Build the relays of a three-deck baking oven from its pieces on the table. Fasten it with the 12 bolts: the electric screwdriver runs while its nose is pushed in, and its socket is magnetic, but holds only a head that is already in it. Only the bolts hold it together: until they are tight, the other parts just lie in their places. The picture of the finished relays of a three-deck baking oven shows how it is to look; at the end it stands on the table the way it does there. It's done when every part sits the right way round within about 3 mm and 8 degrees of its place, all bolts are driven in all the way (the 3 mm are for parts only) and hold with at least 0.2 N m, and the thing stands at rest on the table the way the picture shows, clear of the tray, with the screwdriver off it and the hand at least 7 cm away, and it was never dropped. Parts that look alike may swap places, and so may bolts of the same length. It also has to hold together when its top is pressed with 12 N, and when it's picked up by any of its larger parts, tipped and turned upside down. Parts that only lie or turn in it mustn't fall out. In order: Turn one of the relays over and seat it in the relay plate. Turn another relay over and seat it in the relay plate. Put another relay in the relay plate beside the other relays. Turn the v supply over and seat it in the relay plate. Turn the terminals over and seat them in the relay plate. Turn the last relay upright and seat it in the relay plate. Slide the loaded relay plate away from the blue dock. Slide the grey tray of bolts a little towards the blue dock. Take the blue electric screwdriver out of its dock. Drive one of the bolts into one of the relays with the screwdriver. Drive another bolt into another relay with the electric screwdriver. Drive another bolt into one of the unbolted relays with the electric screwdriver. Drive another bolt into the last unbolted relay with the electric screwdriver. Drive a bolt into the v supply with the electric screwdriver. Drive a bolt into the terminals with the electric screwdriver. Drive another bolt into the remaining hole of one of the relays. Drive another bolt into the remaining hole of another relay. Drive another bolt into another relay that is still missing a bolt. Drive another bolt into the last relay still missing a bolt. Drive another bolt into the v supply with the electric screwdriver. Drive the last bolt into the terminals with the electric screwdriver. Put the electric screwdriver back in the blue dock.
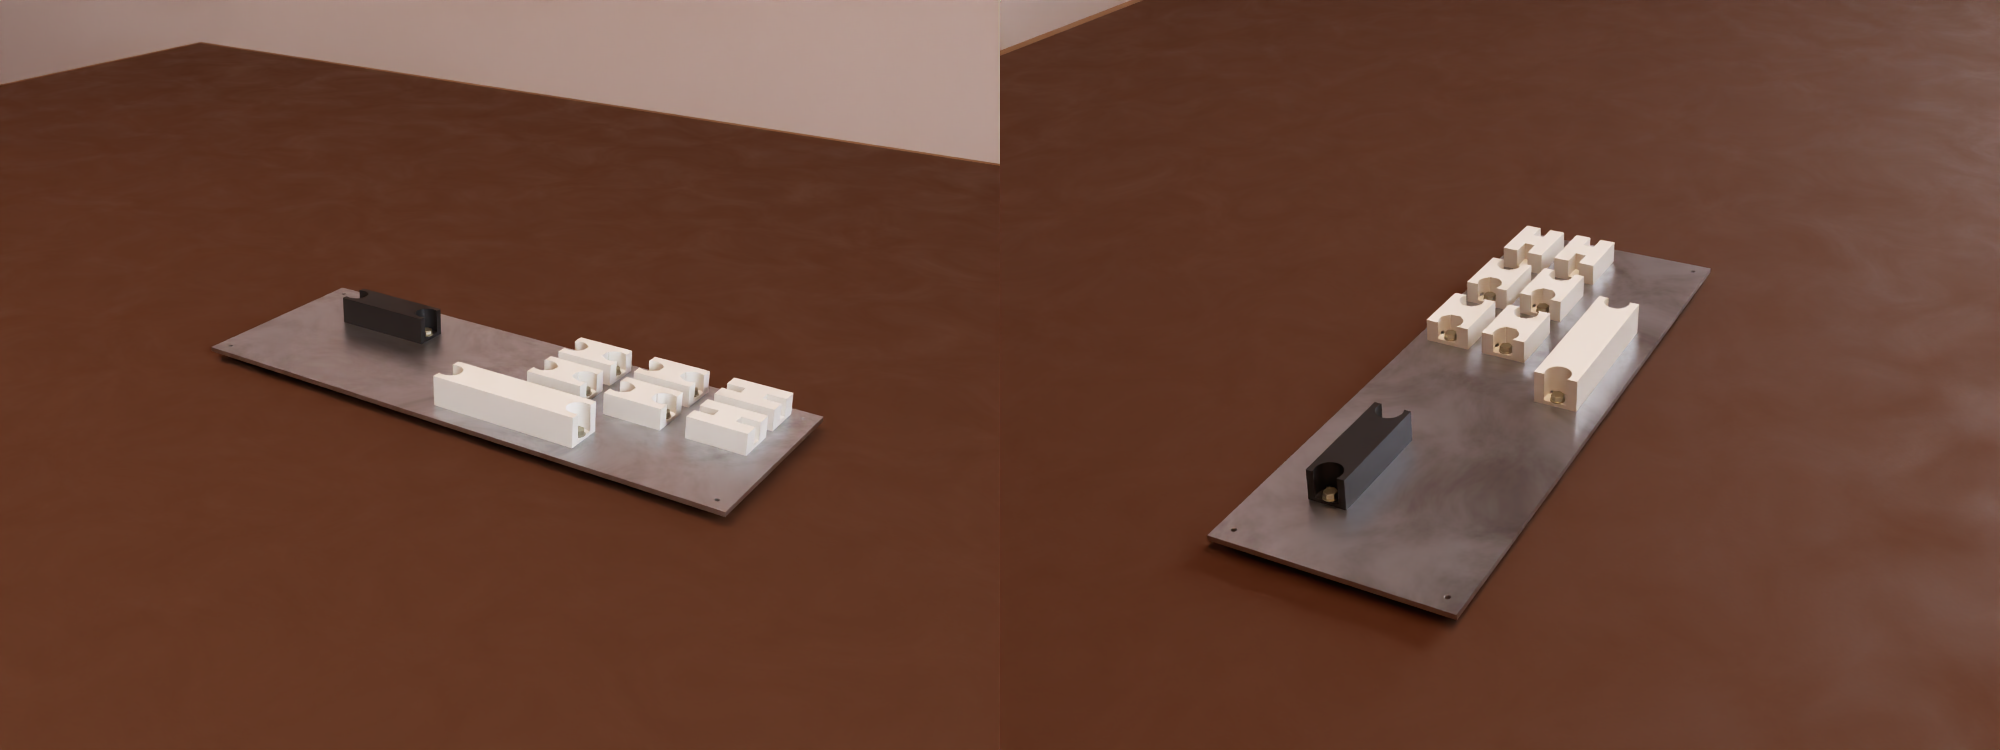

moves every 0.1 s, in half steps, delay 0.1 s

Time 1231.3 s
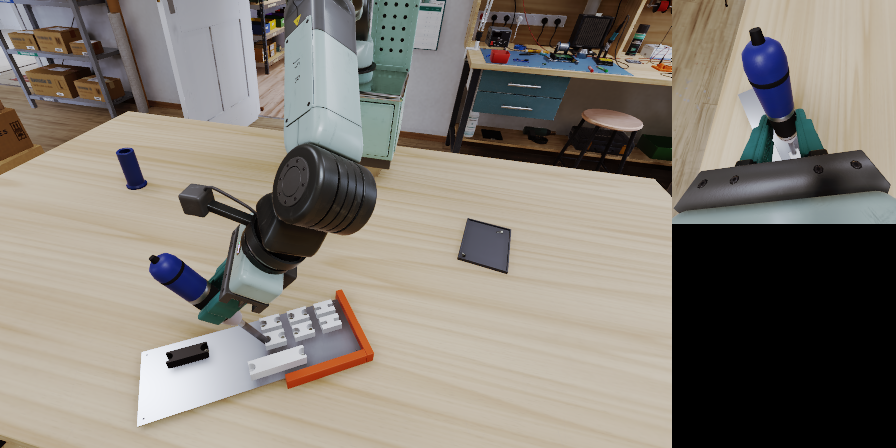C538 R463590323441580509494484599033e496506390

R510468499498492501500
R554476508497480505500e522442513
R587484516496474509500
R599490523494472510500
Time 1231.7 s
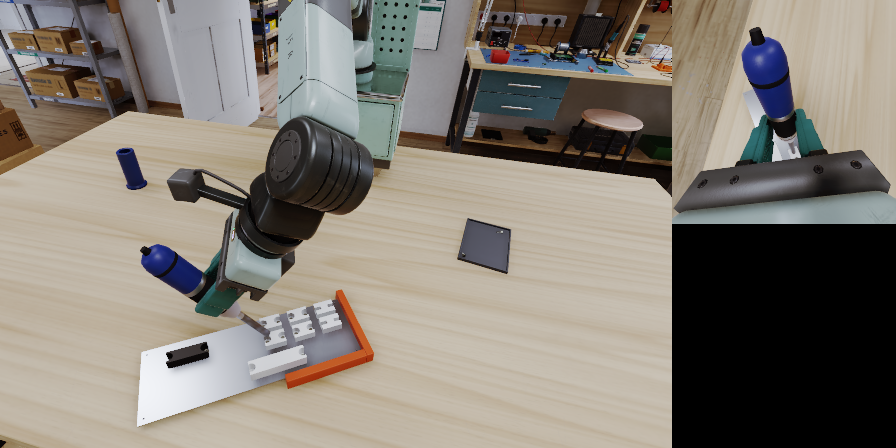C538 R466585323441581505487485598033e496499392

R600492525494472508500
R602492525493472506500
R600494525494472508500
R600494527494470508500
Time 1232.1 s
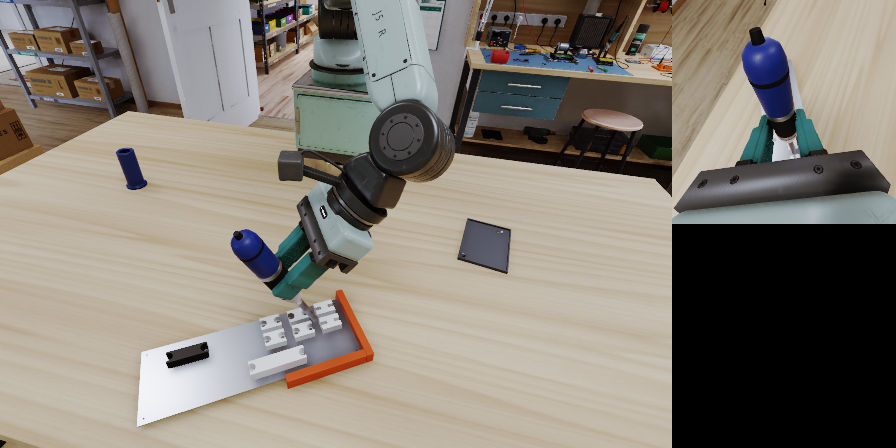C538 R487584328437577488467488594033e509487396

R599494529493470506500e554470523
R596496532495472505500
R599496536493472506500
R597494538491472506500
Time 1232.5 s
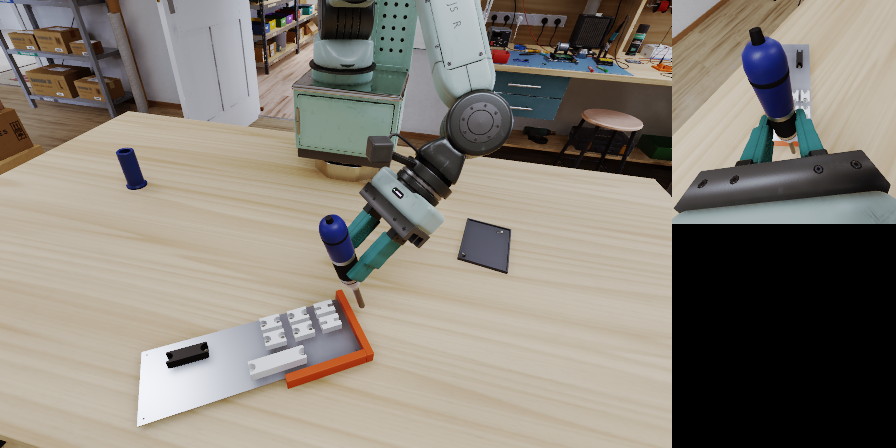C538 R509583334438572470447490585033e521480401

R594496543493472504500
R591496546493472504500
R590496550491470505500
R589496553491472505500
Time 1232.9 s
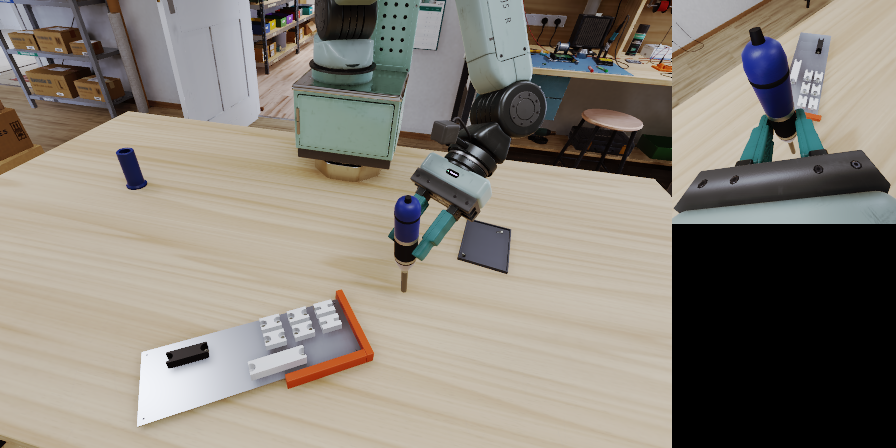C538 R530582344444568452431493572033e534475408

R587498555491472505500
R588498559491472505500
R583496563492472502500e541494530
R584496567492470502500
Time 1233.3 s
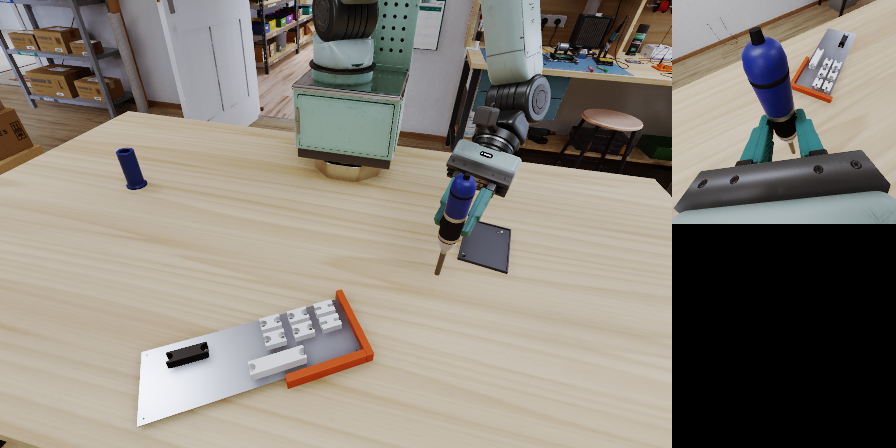C538 R549582356454562436417495555033e546473415

R582496567490470503500
R581500570490472501500
R580500574492472500500
R573498574492472502500
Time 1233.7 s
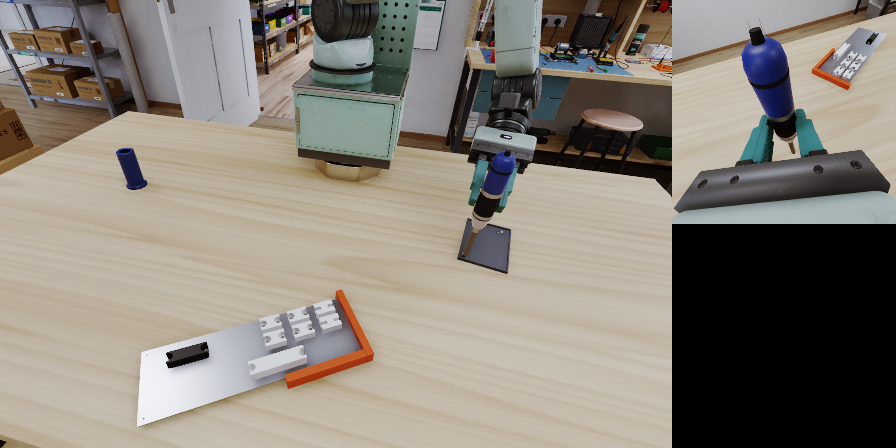C538 R567581371470557423407498535033e555472423

R576498577490470501500
R575500573489472499500
R576500575491472498500
R576502577492472500500
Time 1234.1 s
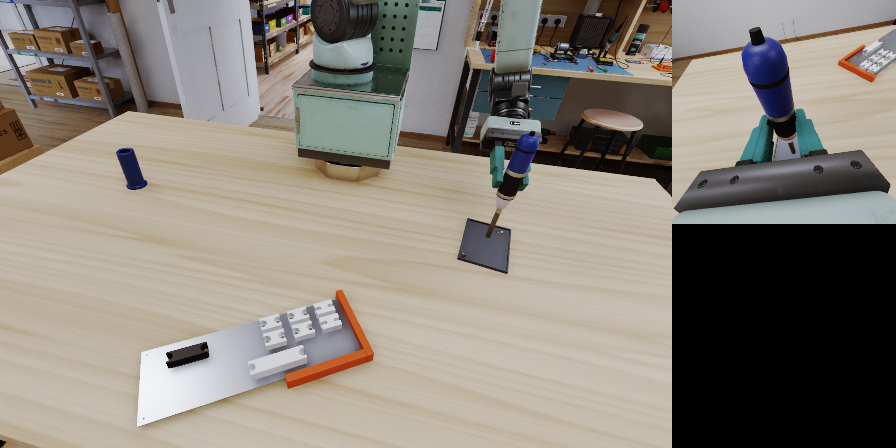C538 R584581387487551415401499515033e565474431

R560510561492476500500
R540518543494482500500
R521514523
R509506510
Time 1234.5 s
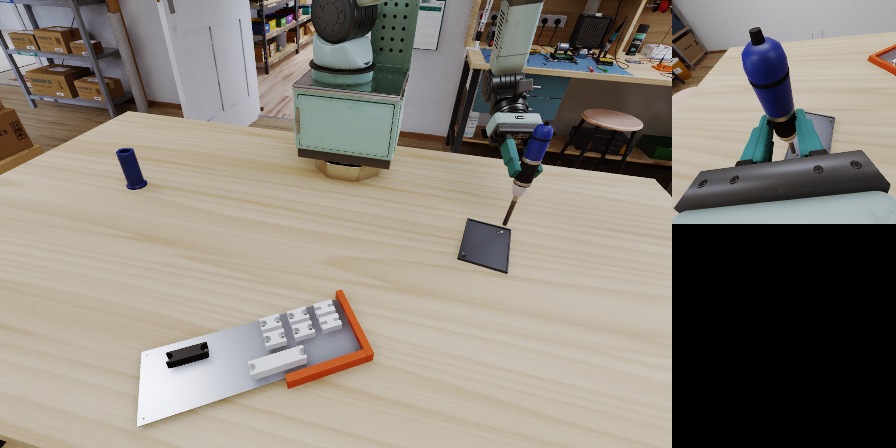C538 R597584400503546411400500497033e574479439

R500500500499500498500
hold
hold
R500498500
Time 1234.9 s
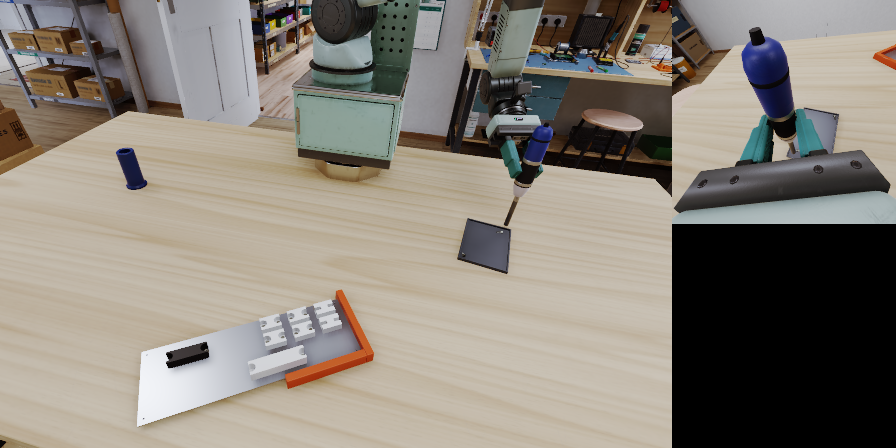C538 R598585402504546411400501495033e575480439

hold
hold
hold
hold
R500498500498500501500
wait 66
R499504502
R493514506
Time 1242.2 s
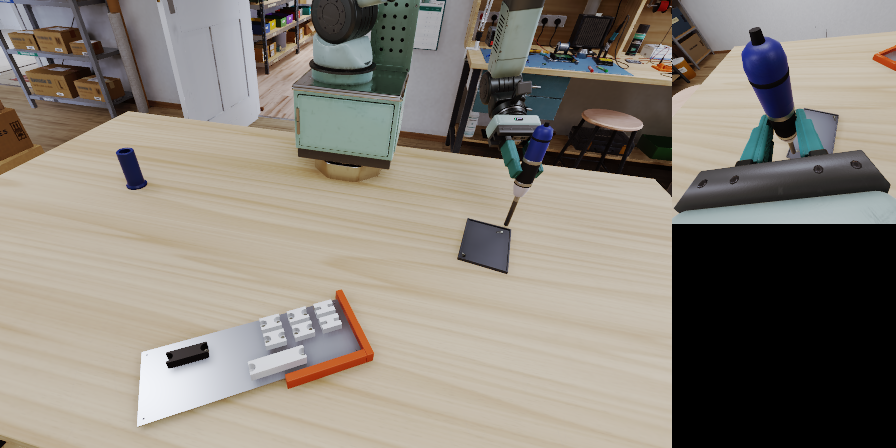C538 R598584402504545411400500496033e575480439

R491518506
R495516503
R498512499
R499506496
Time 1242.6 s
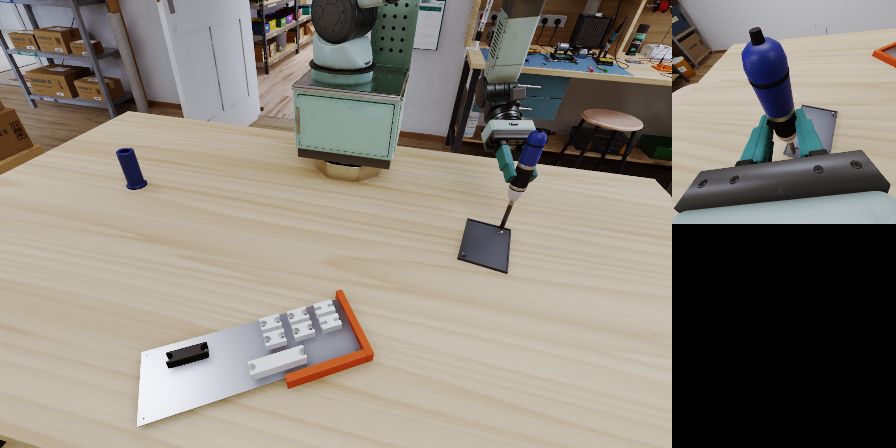C538 R597588403504545411400500495033e577483439

R500502492
R500498492
R500498492
R500498492
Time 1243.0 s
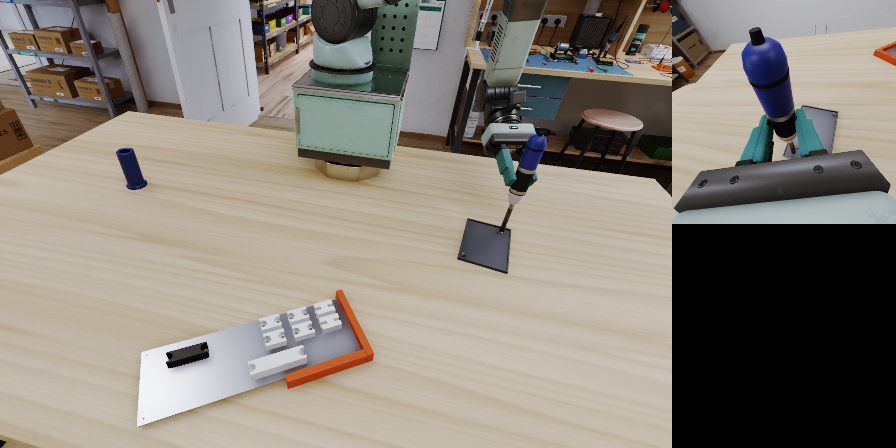C538 R597589401504545411400500496033e577484438

R497498490
R495498491
R496498493
hold
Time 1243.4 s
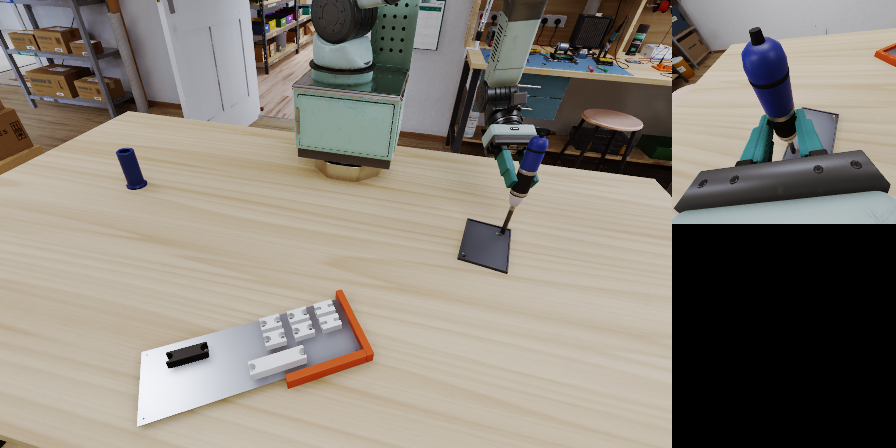C538 R596589399504545411400500495033e576483437

hold
hold
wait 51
R500496500
R500478500
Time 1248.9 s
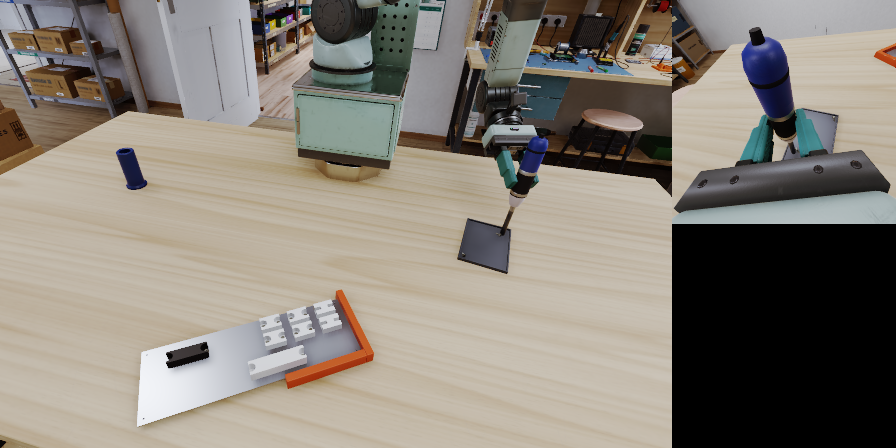C538 R596589399504545411400500496033e576483437

R501460496502498499500
R510462477513494501500
R520476457523490502500
R525492446530488502500
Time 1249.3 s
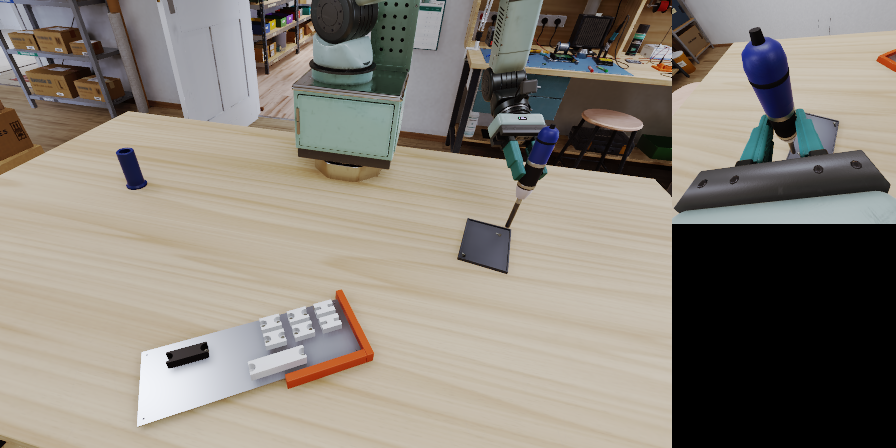C538 R597582395506551414400500493033e571476437

R530504442534488503500
R530508442535486505500
R531508444535486505500
R530512451535486505500
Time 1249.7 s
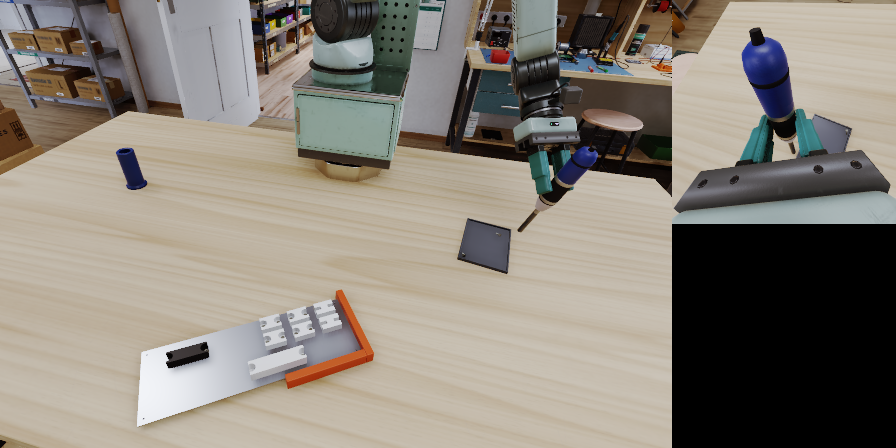C538 R604584383511572432401499483033e559470429

R529514455533486506500e473516460
R527516460531486508500
R524516465531486508500
R519520472531486508500
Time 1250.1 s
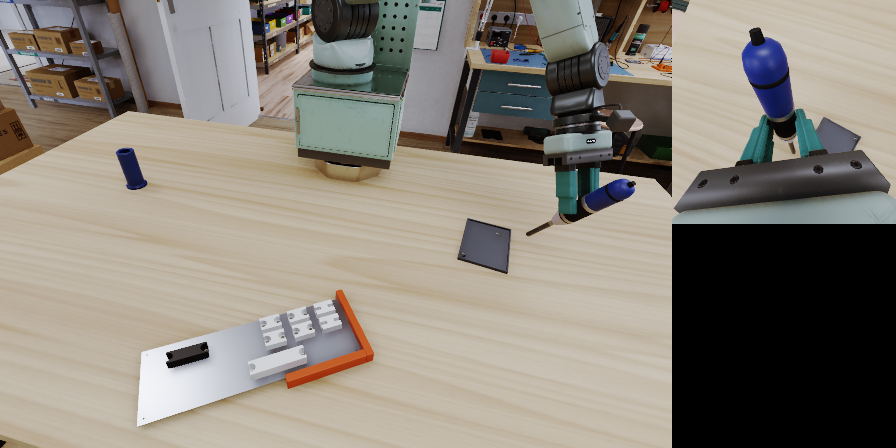C538 R610587373512588454404499473033e553473420

R513524480532486510500
R509526487534484512500
R506528492532484512500
R503530497532486512500
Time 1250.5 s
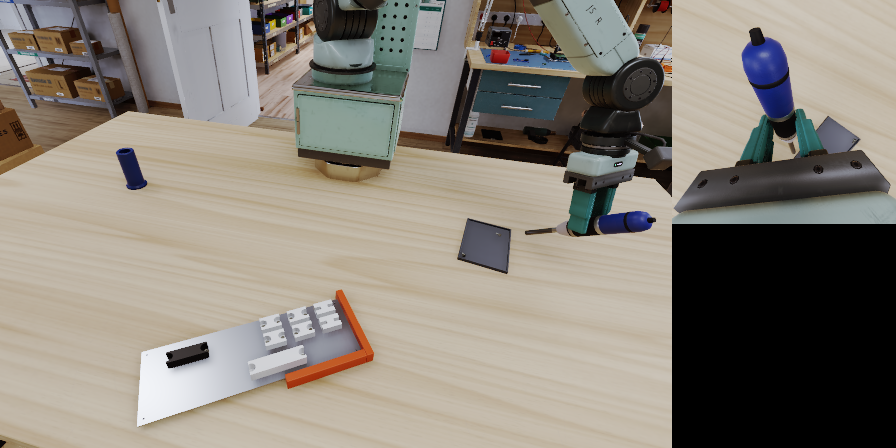C538 R612593369508597479407500463033e546486406

R502530501531486515500
R501532502529486515500
R502536508529486515500
R498540509524490512500
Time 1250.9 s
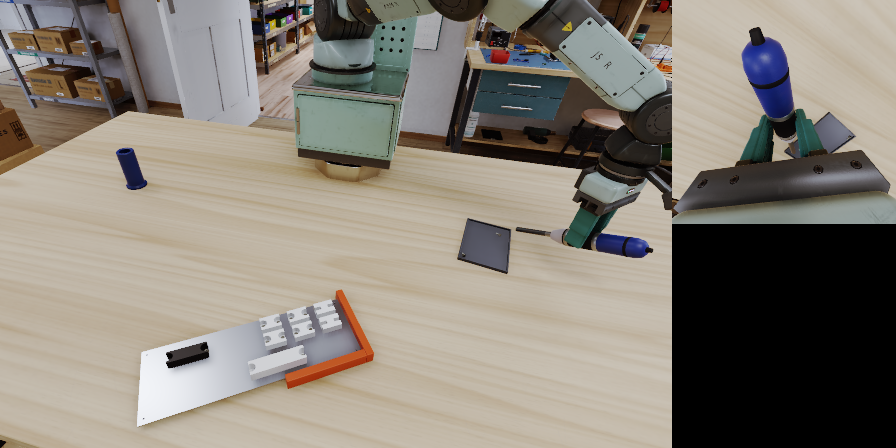C538 R613600370498600503412500453033e547503400

R498538509517492508500
R499524504507496504500
hold
hold
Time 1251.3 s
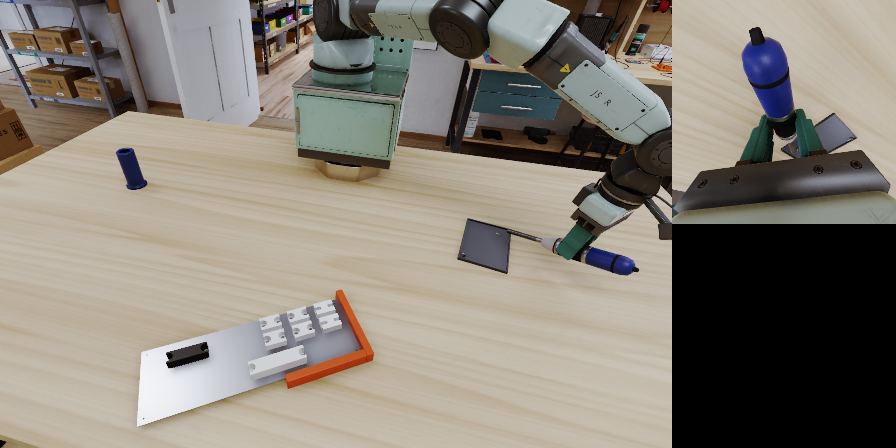C538 R613607371492599513414500449033e552516399

R499498498500500500500
R500498500
hold
hold
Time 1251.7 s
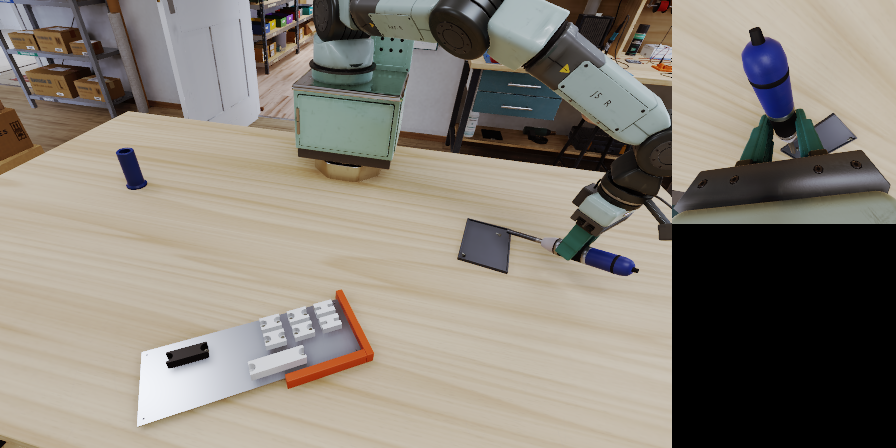C538 R613607371492599513414500449033e552516399

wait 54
R497500497
R488506493
R485510492
R491510496
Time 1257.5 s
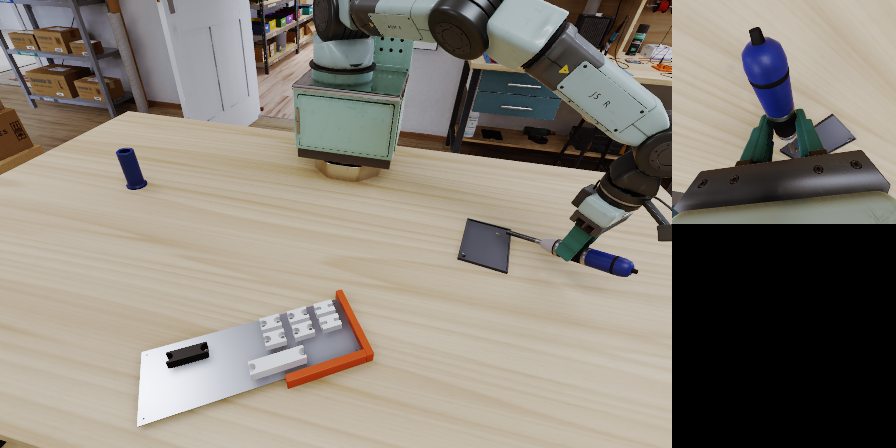C538 R612608371492599513414500449033e551516399

R496510501498502501500
R497510503
R499506502
R499504502
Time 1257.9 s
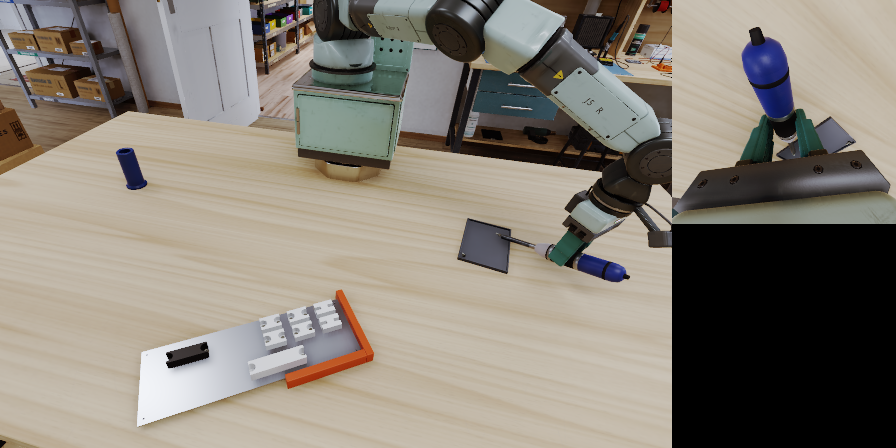C538 R610610370492599513414499450033e550517398

R499502504
R499502502
R498502501
R499502502
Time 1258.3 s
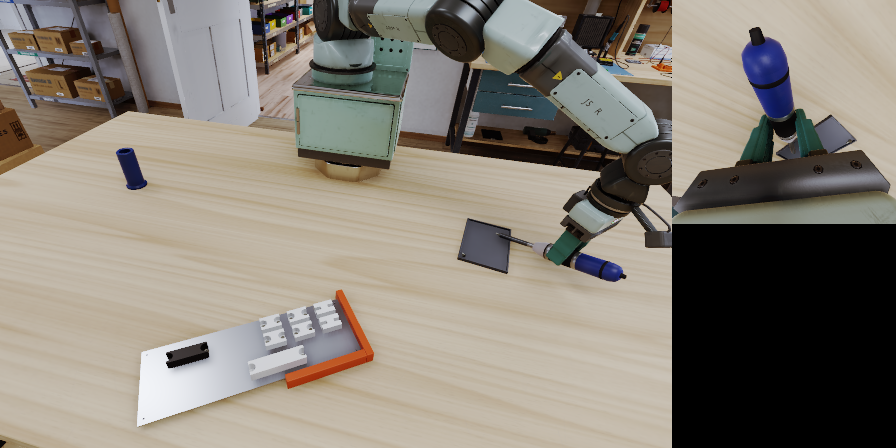C538 R610610371491599514414500450033e550517398

R499500504
R498502507
R496502507
R494502510
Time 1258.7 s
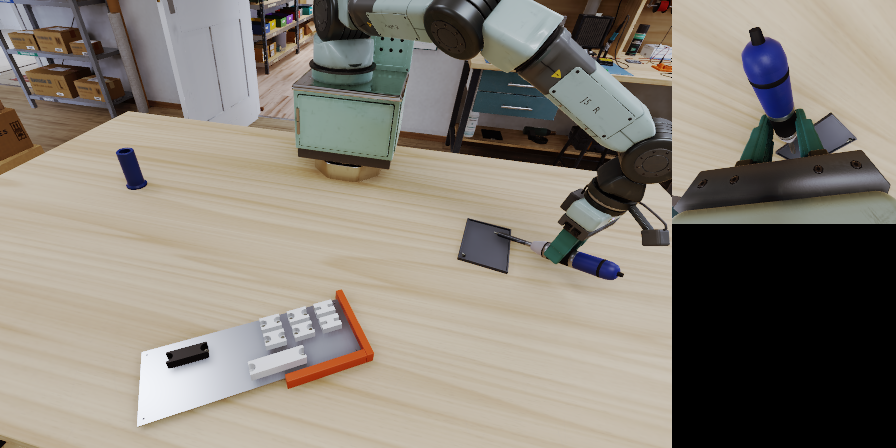C538 R609610373491599514414500450033e549515398

R496500507
R496502509
R494502510
R494502510
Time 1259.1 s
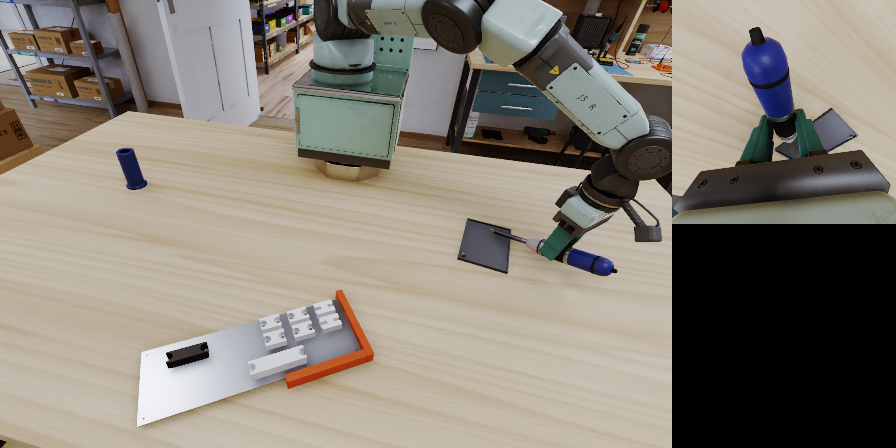C538 R608611375491599514414499450033e548513398

R494500508497500497500
R494502508
R494502510
R496502509
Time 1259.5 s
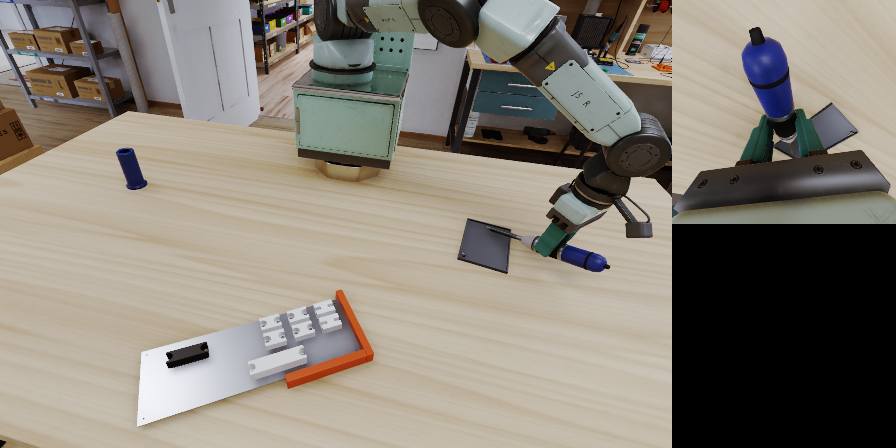C538 R606611377492599514414500450033e546511397

R496502509
R496500507
R498500509496498499500
R501502512496492499500
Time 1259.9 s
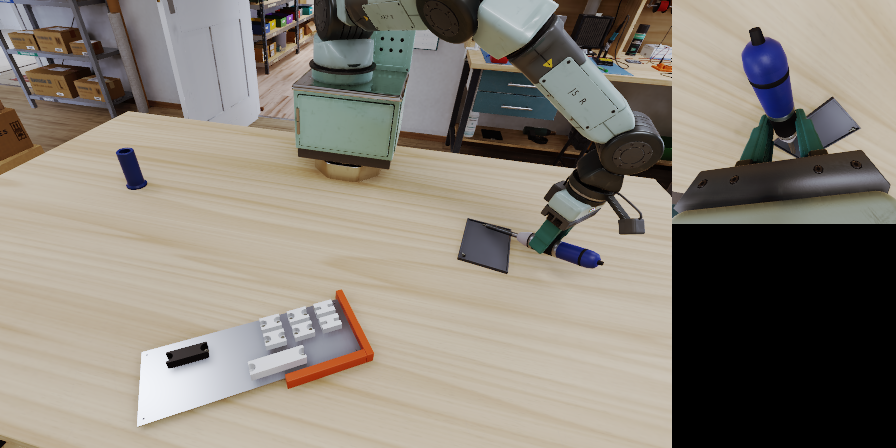C538 R605611380492599514414500450033e545509397

R508502514498484499500
R513502517497480497500
R515500519497478497500
R513500519497476497500
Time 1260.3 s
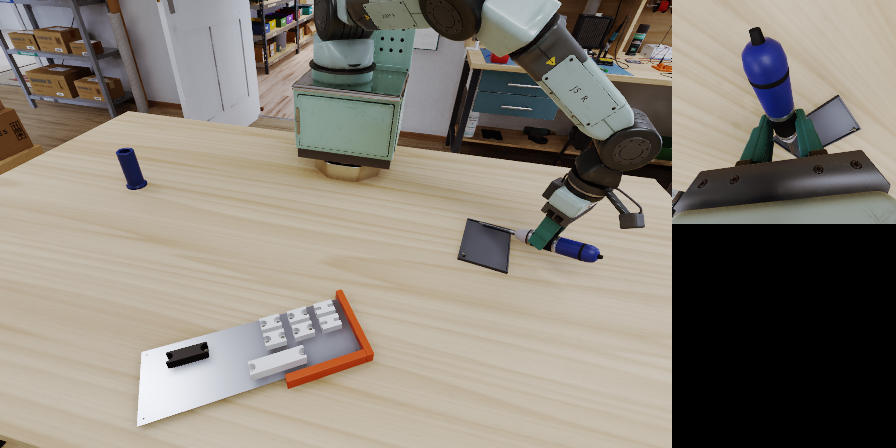C538 R606611383490599513419500441033e547509398

R507500517498480499500
R501502512498486499500
R497502511498492499500
R496500509497496497500
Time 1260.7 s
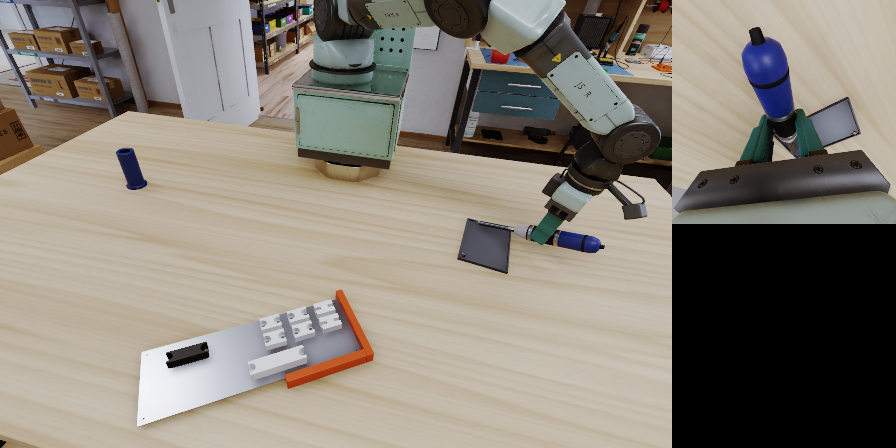C538 R607611387488599512429500430033e548508399

R496500507497498497500
R495500505
R495500503
R495502503
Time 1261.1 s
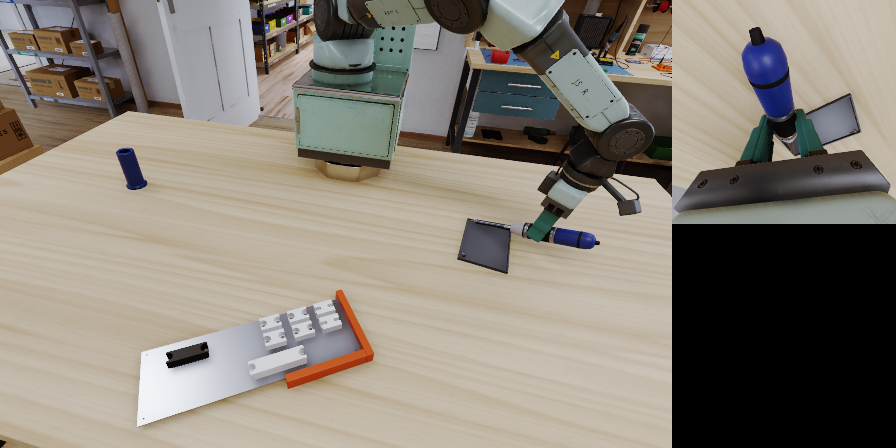C538 R606611389488599511430500428033e548507399

R497502503
R499500502
R499500502
R499502504
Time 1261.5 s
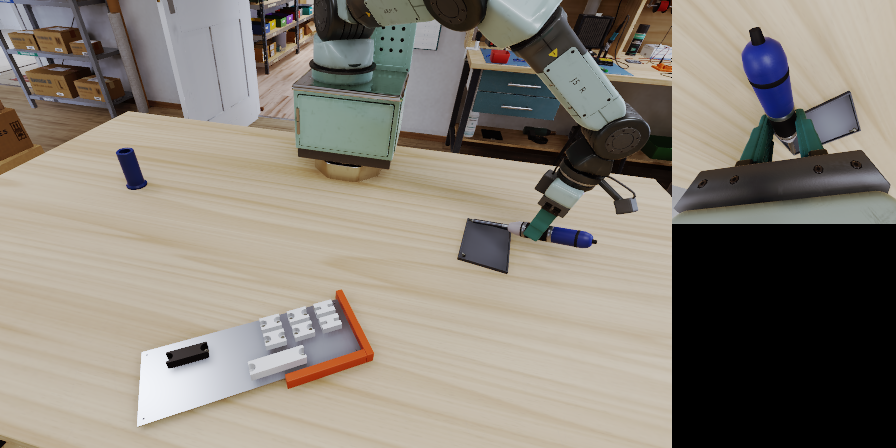C538 R605610389488599511431500428033e547506399

R497502505
R497502505
R495502505
R493502506
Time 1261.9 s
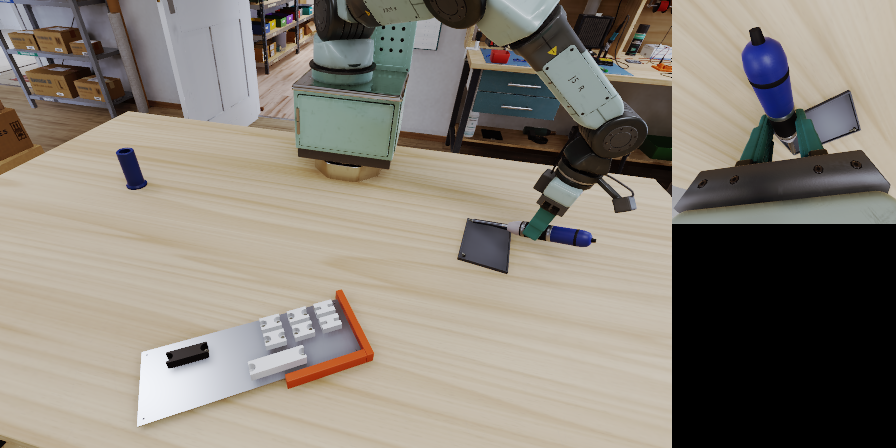C538 R605610389489599510431500428033e547505399

R493502506
R496502507
R496502507
R495504505
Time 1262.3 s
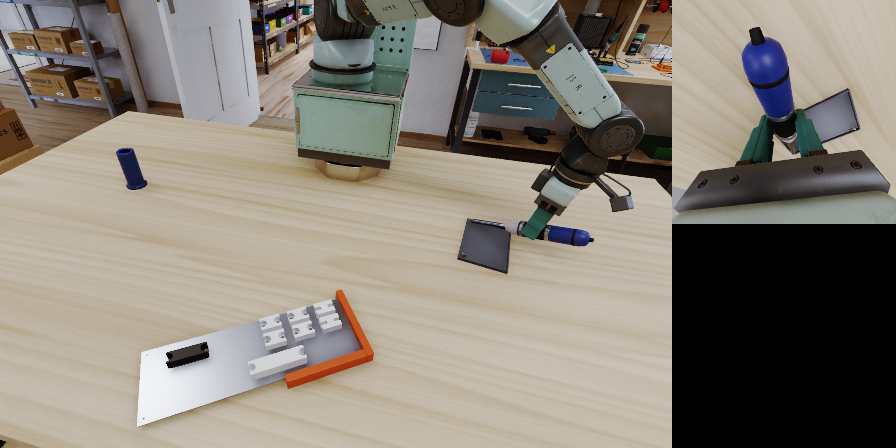C538 R604610390489599510431500428033e546504399

hold
hold
R498502507
R498502507
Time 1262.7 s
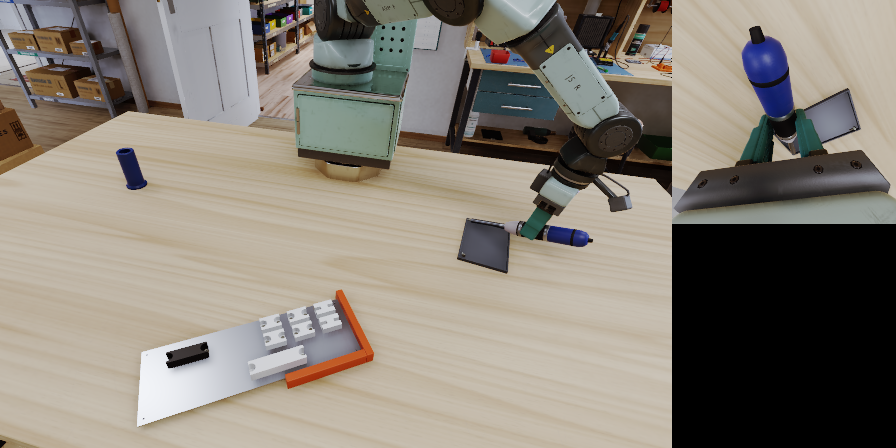C538 R604611390489599510431500428032e546504398

R501500502
R505492497
R509480494
R510464491e494492500
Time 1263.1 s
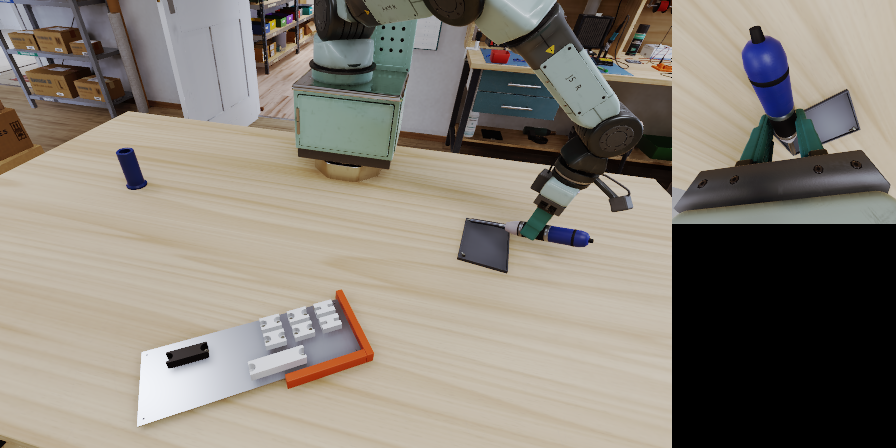C538 R604610390489599510431500428033e546504399

R507464494
hold
R502494499
R499498498
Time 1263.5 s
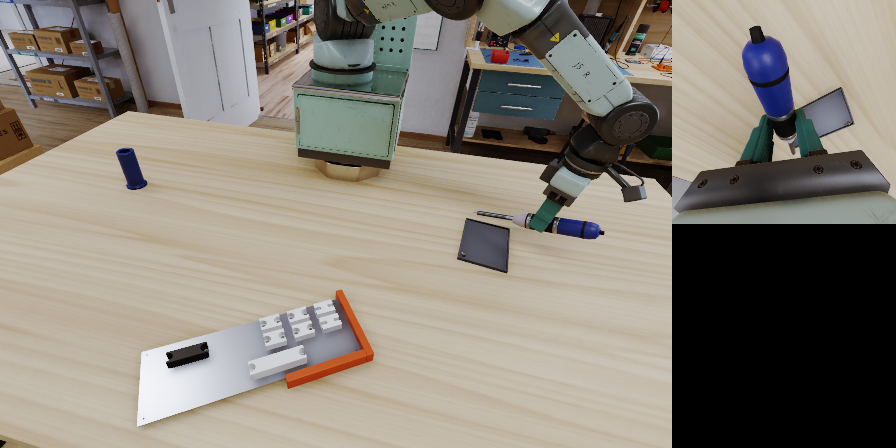C538 R606605389489599510430500428033e545502399

hold
hold
hold
hold
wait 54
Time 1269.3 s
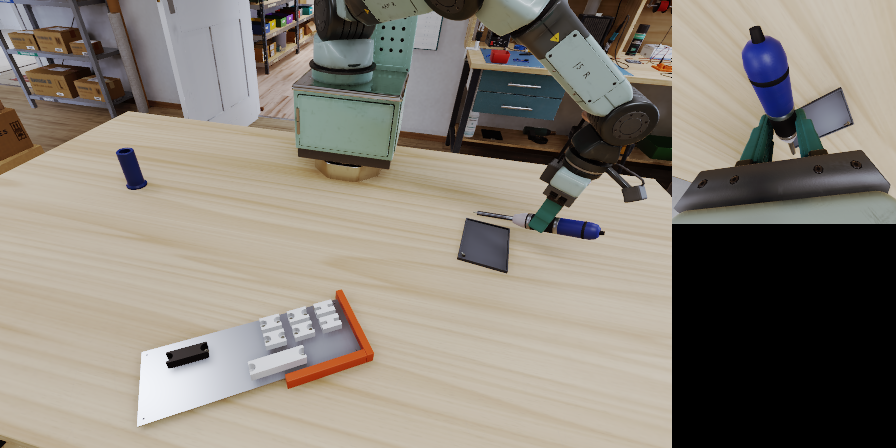C538 R606605388489599510430500428033e545503399

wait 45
R494496493498502499500
R480492480497506497500
R463488462494514493500
R447482448492520492500
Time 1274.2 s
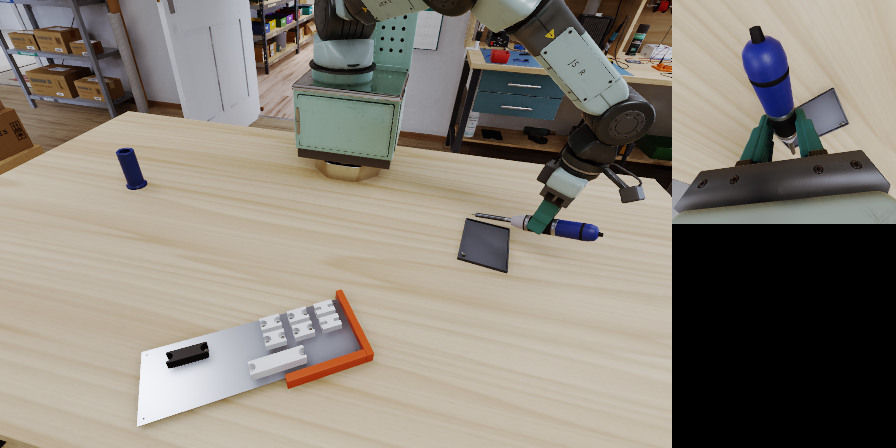C538 R603604385491599509428500431033e543501398

R431480436489526490500
R424478433487528491500
R419478430485530492500
R422476432483528492500
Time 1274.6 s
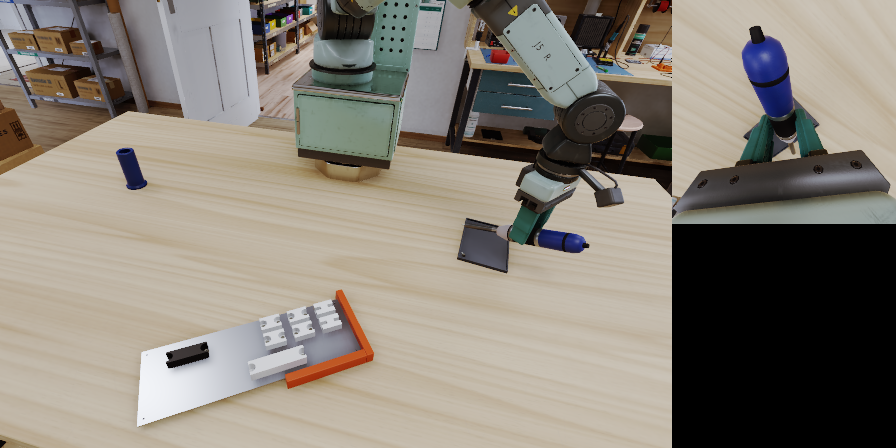C538 R588600372499600501416500446033e529493396

R418478433483530492500
R414478434483530492500
R415478438484530494500
R413476438482532496500
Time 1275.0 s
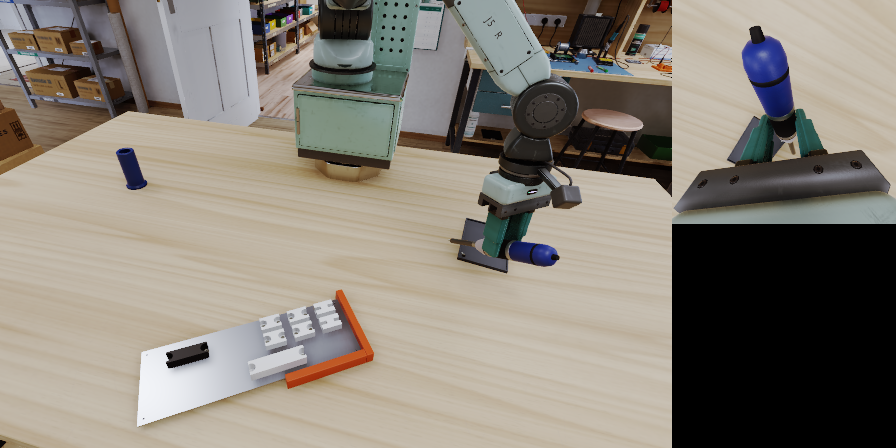C538 R569596357504599488406500467033e516485397

R415478444481532497500
R418478448481530497500
R419480453481530499500
R418480458481530499500
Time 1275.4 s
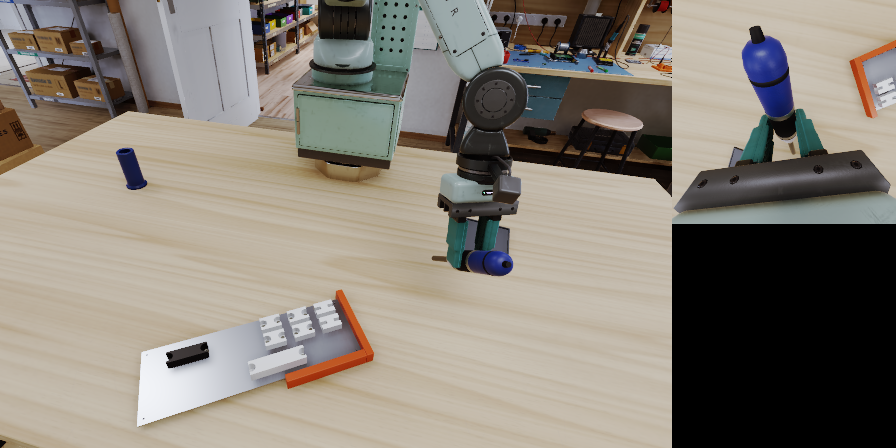C538 R551591344502596473400500491033e510477401

R419480460482532501500
R421480461482532503500
R427480466480530503500
R425480468480530503500
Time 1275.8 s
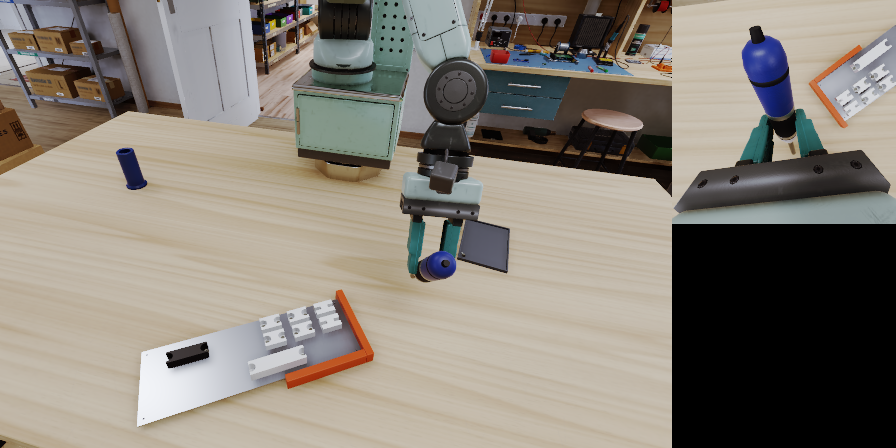C538 R533587336494591460401500515033e510472405

R426480472481532505500
R427482476481532507500e531496506
R432484479481532507500
R433486483484532509500
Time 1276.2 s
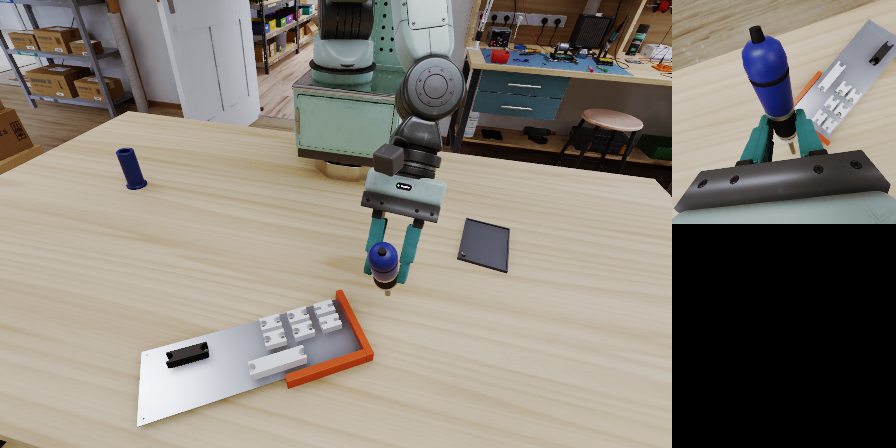C538 R517583330480584450407500537033e517469407

R438486484484532510500
R438486485484532510500
R441486487484530510500
R443486486485532512500
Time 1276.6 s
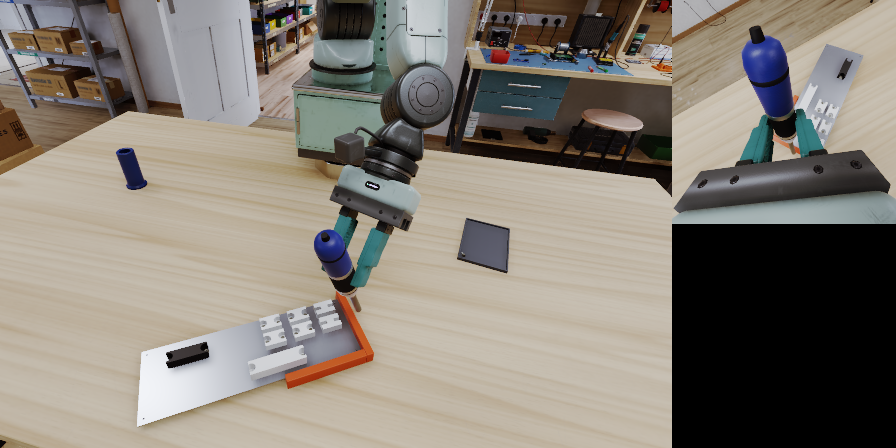C538 R503581326462576447419500559033e521471407

R445488488485532514500
R445490488485532514500
R449490487487530514500
R451490486488532516500
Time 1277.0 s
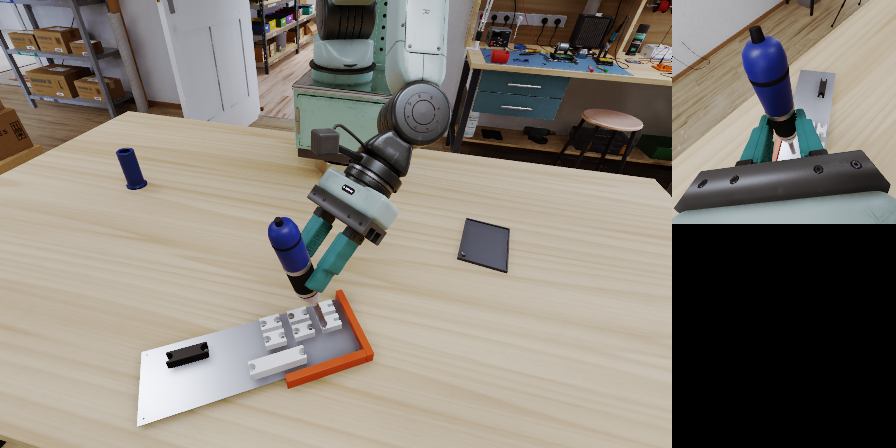C538 R491579323443566451435501576033e523476404

R452492484490532517500
R456492483490532517500
R457492480490530517500
R459494478493530519500
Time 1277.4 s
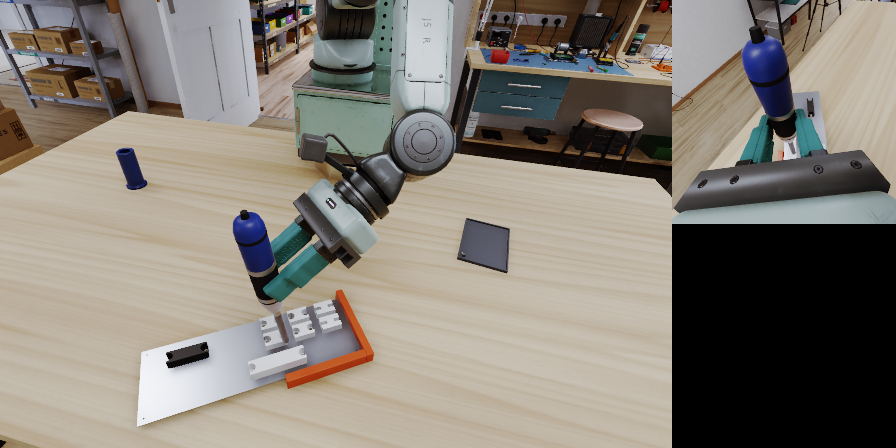C538 R481577320425554462456501590033e524485399

R464504481494526516500
R476518486495518512500
R485520492498510507500
hold
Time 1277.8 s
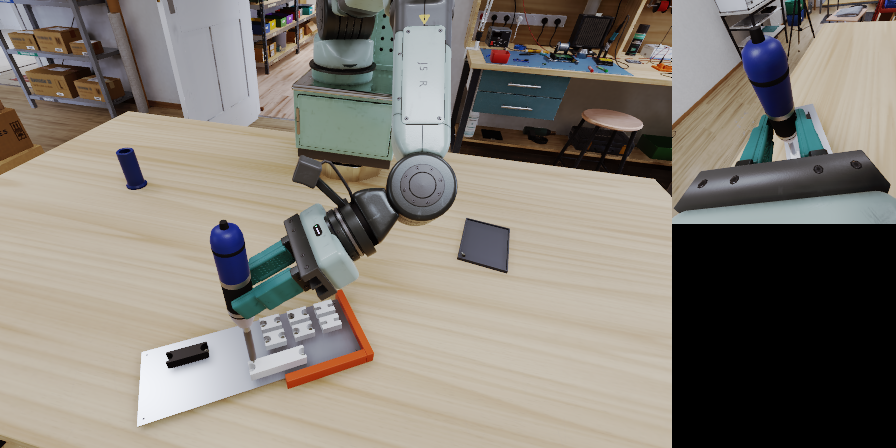C538 R475579316414545474471500596033e524498393

hold
hold
hold
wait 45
R500502500
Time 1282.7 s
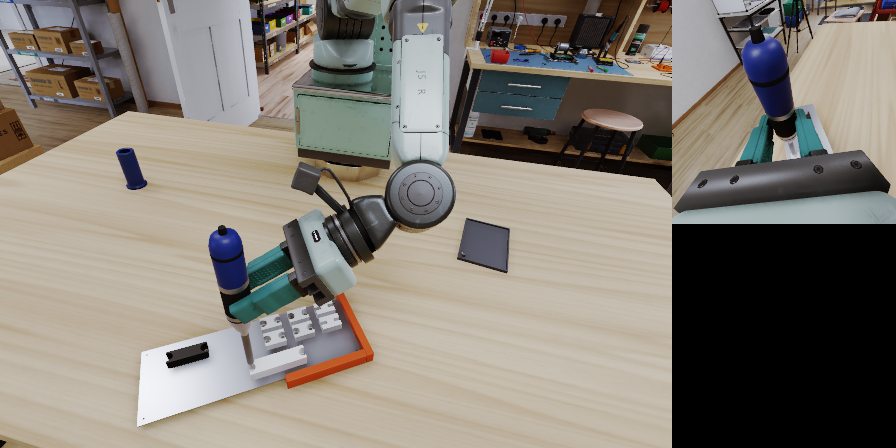C538 R474580316414545475472500596033e524500392

R500506500
R498508501
R498508501
R500508500
